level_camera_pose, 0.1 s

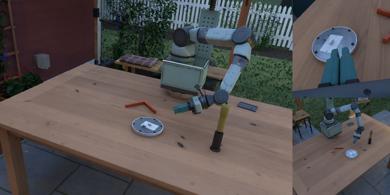R 200 596 1104, -92 39 2, 4 6 100, 6. Camera 696, 4 44 90, 100 -8 0
R550649526408539502504506600006

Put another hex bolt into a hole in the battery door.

R538650519404528502503503600000
